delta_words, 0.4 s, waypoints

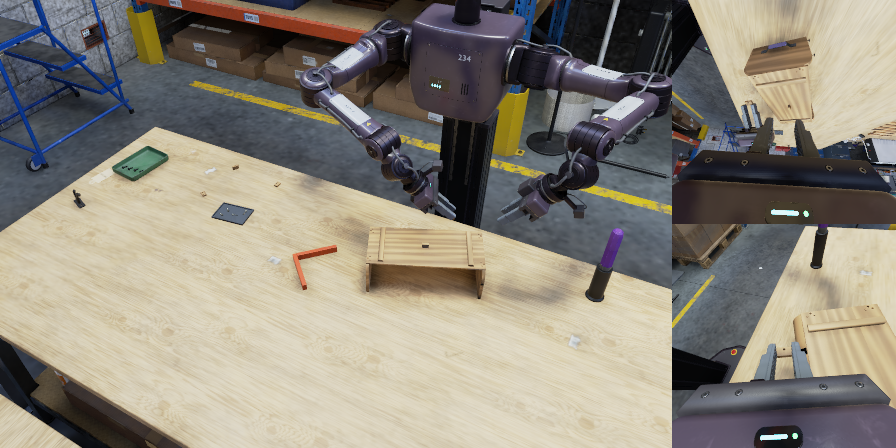R 276 1042 1241, 73 68 -9, -14 2 -99, 21. L 376 928 1085, -59 76 26, -42 -1 -91, 30. Base. Camera 1189, -3 65 76, 100 4 0

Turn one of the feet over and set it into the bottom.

R right 70 up 7 near 54 tipnear 3 ccw 1 tipright 13 close 21 L near 1 B500500500
